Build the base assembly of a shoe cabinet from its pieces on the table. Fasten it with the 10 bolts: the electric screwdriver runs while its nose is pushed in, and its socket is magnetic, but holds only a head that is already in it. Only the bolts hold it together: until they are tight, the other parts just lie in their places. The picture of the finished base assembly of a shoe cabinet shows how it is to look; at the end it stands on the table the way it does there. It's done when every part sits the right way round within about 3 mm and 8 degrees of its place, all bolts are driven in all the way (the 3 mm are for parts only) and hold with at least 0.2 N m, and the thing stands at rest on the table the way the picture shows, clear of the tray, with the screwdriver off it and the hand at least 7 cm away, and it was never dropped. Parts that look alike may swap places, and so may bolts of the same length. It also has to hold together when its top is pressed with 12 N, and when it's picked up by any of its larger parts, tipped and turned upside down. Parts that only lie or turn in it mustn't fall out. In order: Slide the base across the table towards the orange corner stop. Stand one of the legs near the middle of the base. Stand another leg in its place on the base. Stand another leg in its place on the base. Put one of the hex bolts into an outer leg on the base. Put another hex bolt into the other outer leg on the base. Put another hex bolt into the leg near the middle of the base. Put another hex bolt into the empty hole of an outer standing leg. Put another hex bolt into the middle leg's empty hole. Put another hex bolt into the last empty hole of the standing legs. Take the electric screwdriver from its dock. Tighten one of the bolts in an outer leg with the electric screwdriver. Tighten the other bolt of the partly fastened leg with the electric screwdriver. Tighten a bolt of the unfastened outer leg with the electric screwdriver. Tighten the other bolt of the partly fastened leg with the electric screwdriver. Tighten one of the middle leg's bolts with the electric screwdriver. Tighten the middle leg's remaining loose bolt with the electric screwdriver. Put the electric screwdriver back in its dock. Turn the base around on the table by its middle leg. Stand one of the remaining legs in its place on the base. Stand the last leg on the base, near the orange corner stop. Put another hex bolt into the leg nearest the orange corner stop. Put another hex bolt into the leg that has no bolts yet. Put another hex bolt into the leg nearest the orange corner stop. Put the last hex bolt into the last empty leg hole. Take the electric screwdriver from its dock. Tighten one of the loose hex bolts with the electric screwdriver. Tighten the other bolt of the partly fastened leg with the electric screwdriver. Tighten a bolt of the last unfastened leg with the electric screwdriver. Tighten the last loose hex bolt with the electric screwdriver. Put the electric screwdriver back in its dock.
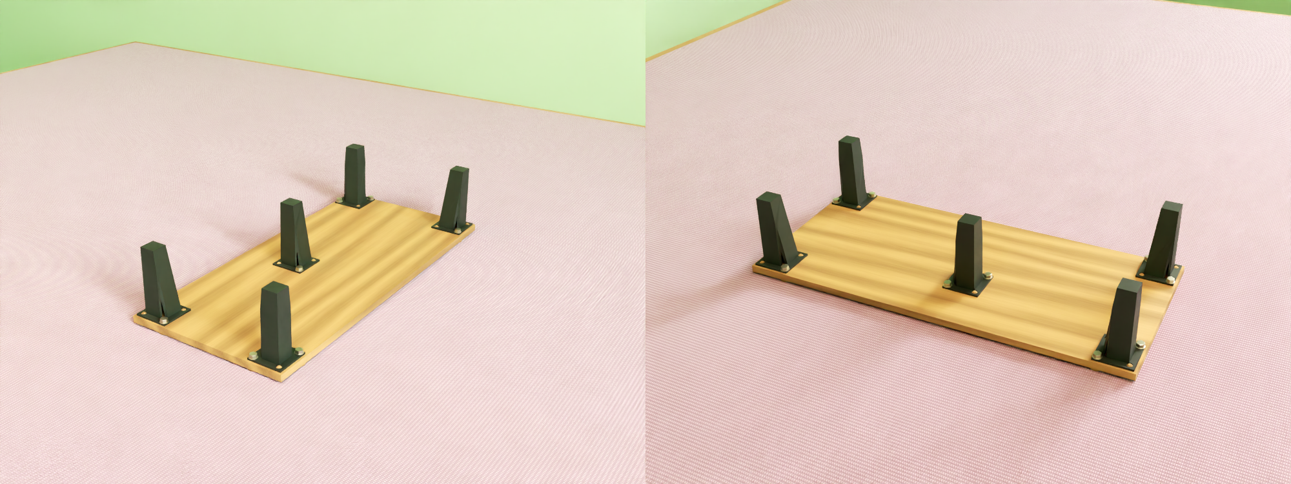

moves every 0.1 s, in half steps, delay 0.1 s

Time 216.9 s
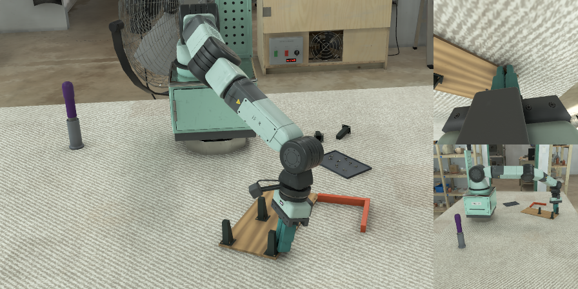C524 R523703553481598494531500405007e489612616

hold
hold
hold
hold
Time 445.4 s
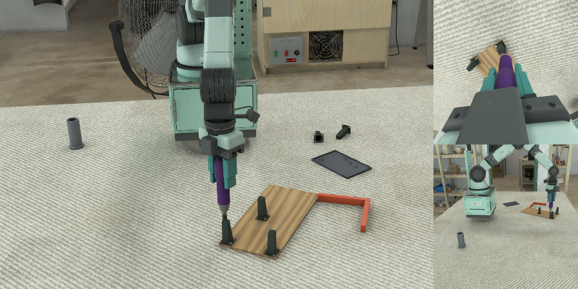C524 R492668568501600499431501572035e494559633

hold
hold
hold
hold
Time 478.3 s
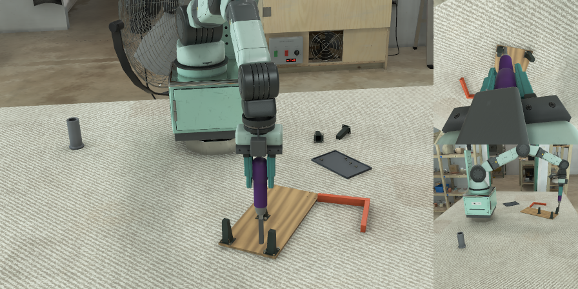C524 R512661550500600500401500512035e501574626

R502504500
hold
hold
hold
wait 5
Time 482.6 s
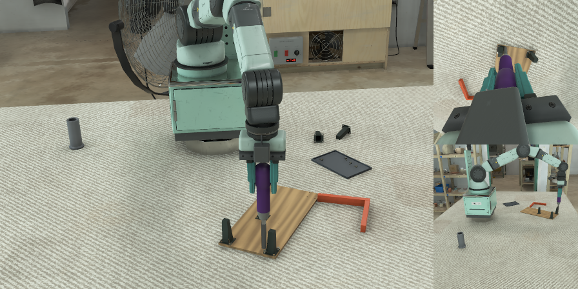C524 R513664551500600500401500512035e502575626

R500506500
R498504500
R498502500
R500504500
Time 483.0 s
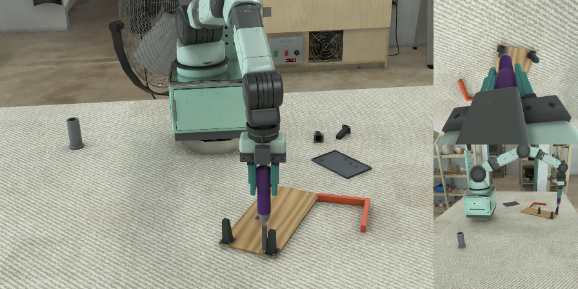C524 R513665551500600500401500512035e502575626

R502504500
hold
R500502500
R498502502
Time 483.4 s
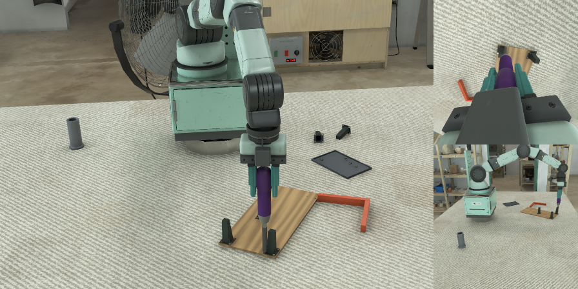C524 R514666551500600500401500512035e502576625

R500502502
R500498500
R500498500
hold
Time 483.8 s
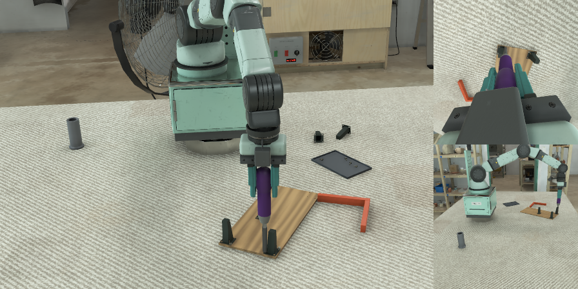C524 R514666551500600500401500512035e502576625

hold
hold
hold
hold
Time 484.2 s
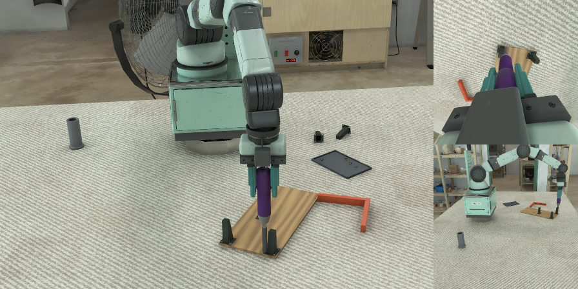C524 R513666551500600500401500512035e502576625

hold
hold
hold
hold
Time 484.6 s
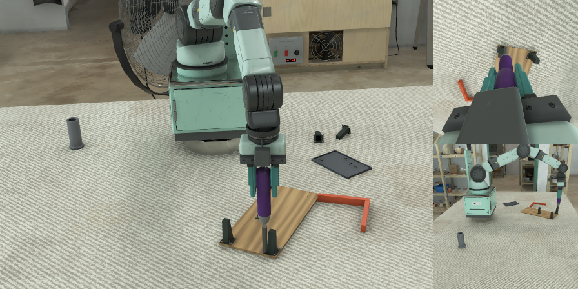C524 R513666551500600500401500512035e502576625

hold
hold
hold
hold
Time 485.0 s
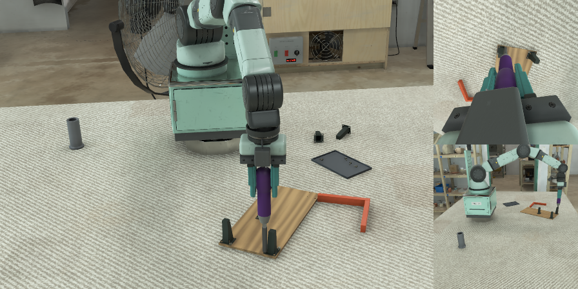C524 R513666551500600500401500512035e502576625

hold
R498498500
hold
R498500500
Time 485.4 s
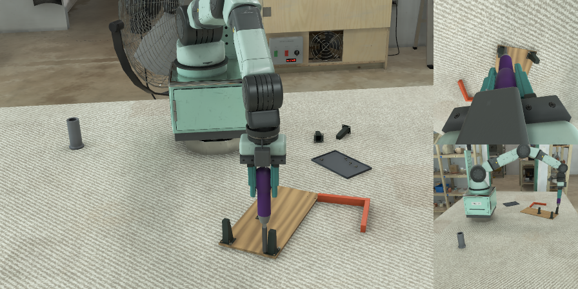C524 R513666551500600500401500512035e502576625

hold
R498502502
R498504502
R500506502
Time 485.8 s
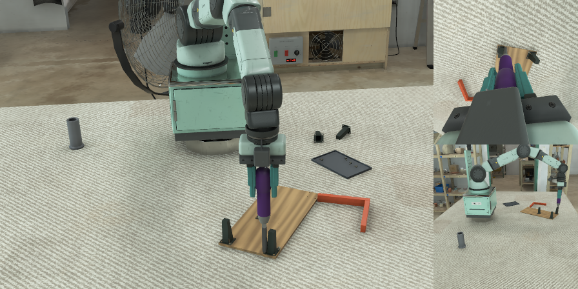C524 R513666551501600500401501512035e502576625

hold
R500508500
hold
R498508500
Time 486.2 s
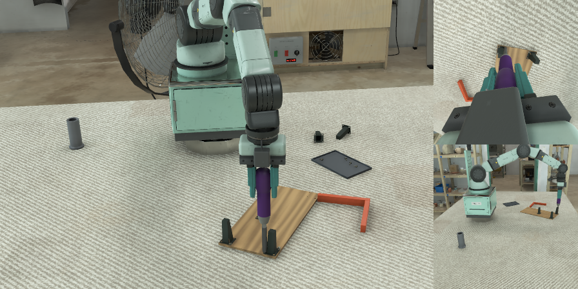C524 R513666551500600500401500512035e502576625

R498510502
hold
hold
hold
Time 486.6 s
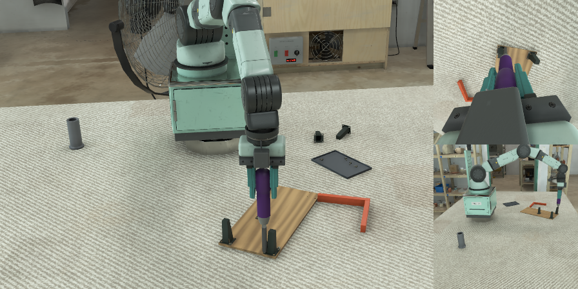C524 R513667551501600500401501512035e502576625

hold
hold
hold
hold
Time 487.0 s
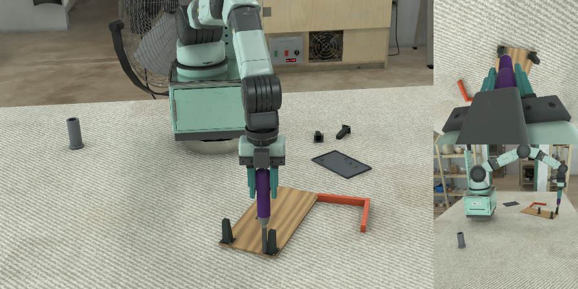C524 R513667551501600500401501512035e502576625

hold
hold
hold
hold
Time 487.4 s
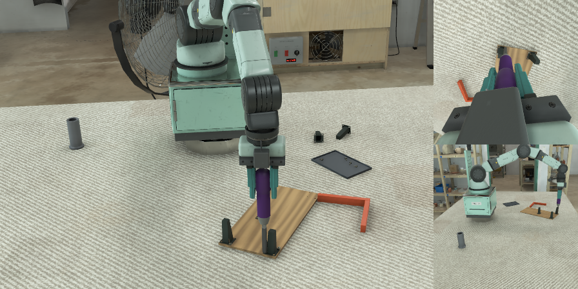C524 R513667551501600500401501512035e502576625

hold
R500508500
R500510500
hold
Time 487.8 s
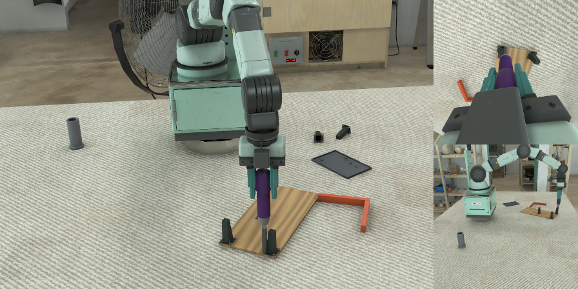C524 R513667551501600500401501512035e502576625

R500510502
hold
hold
hold
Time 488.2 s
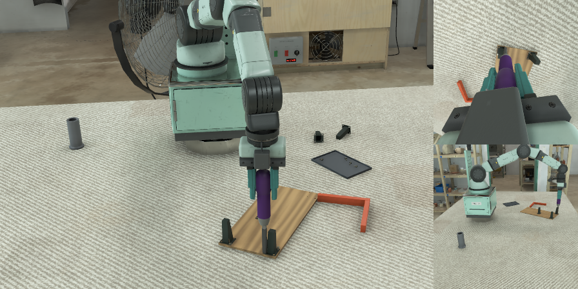C524 R513667551500600500401500512035e502576625

hold
R500510500
hold
hold
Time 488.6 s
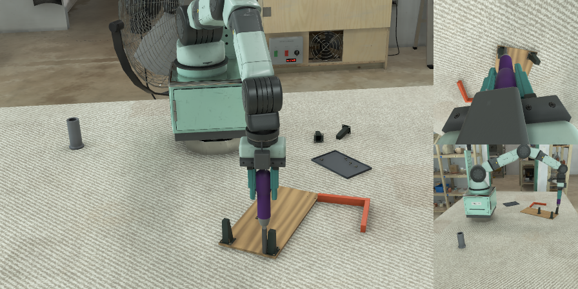C524 R513668551500600500401500512035e502577625

hold
hold
hold
hold
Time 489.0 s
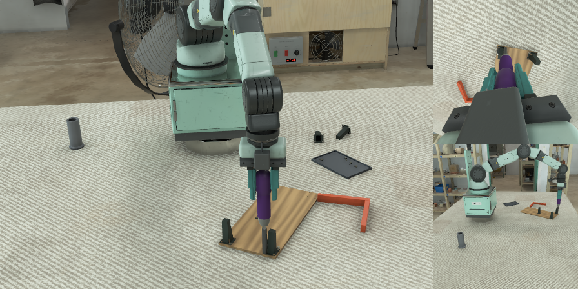C524 R513668551500600500401500512035e502577625

hold
hold
hold
hold
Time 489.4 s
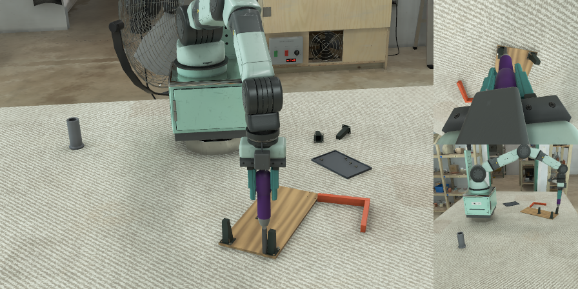C524 R513668551500600500401500512035e502577625

hold
hold
hold
hold
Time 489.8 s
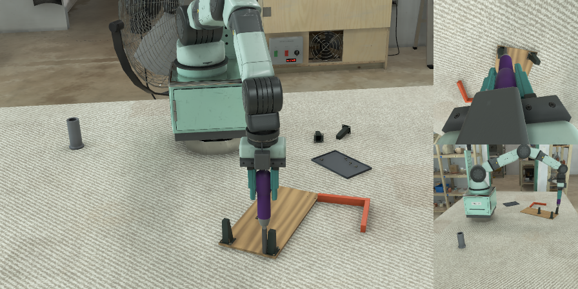C524 R513668551500600500401500512035e502577625

hold
hold
R498504502
R500498502
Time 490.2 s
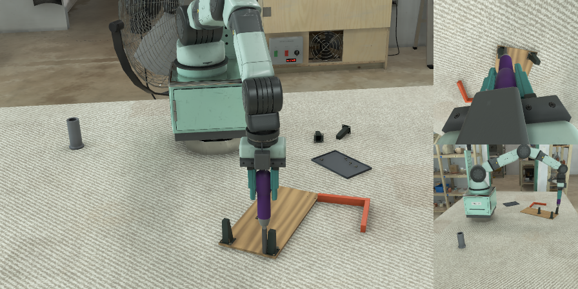C524 R513668551500600500401500512035e502577625

R492496509495500495500
R477502524485500485500
R465504536476500477500
R462506542474500477500
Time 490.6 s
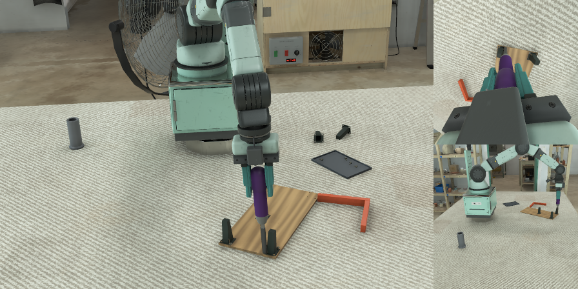C524 R510667554509599491401509511035e499570627

R462508540476500477500
R462508540476500475500
R472504531479500480500
R485498517488500488500
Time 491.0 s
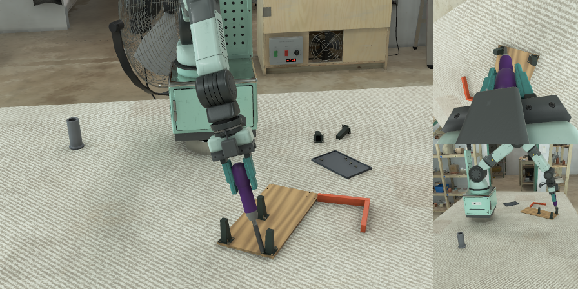C524 R503669562525593472404528508035e481556633

R493490503495498493500
R494482497
R495480495
R497486495
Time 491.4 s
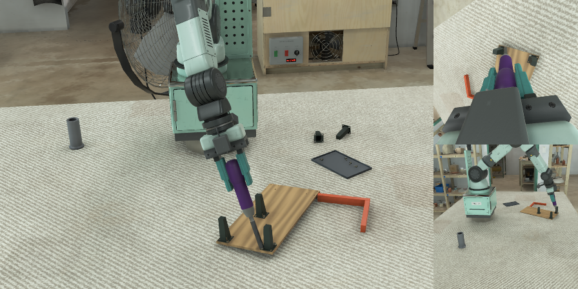C524 R501667563529591469406532507035e472554635

R498496500
hold
hold
hold
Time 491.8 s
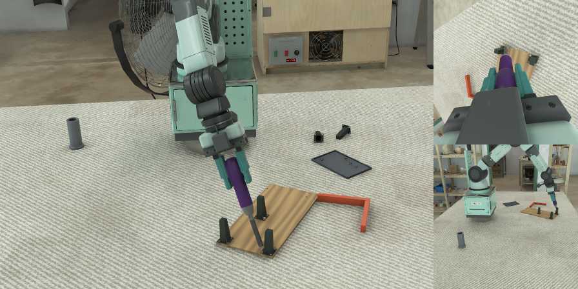C524 R501666562529590468406533506035e472553635

hold
hold
hold
hold
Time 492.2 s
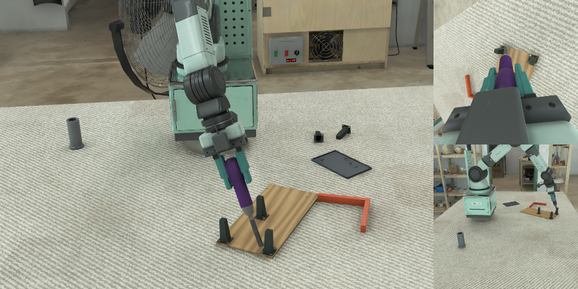C524 R501666562529590469406533506035e472553635

hold
hold
hold
hold
